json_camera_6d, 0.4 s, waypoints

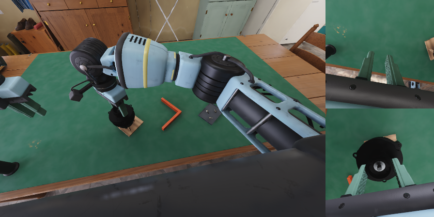R -167 4 449, 3 62 78, -79 -46 40, 50. L -408 13 370, 0 57 82, 98 -14 10, 24. Head -10 55. Camera 497, 0 -57 -82
{"right": {"position": [-0.167, 0.004, 0.449], "rotation": [-0.609, 0.634, -0.476, -0.792, -0.461, 0.399], "gripper": 0.050}, "left": {"position": [-0.408, 0.013, 0.370], "rotation": [-0.173, -0.809, 0.561, 0.985, -0.142, 0.099], "gripper": 0.024}, "head": [-0.175, 0.959]}

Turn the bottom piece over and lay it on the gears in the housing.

{"right": {"position": [-0.167, 0.009, 0.457], "rotation": [-0.611, 0.631, -0.478, -0.790, -0.444, 0.423], "gripper": 0.040}, "left": {"position": [-0.407, 0.013, 0.370], "rotation": [-0.173, -0.809, 0.561, 0.985, -0.142, 0.099], "gripper": 0.024}, "head": [-0.174, 0.960]}
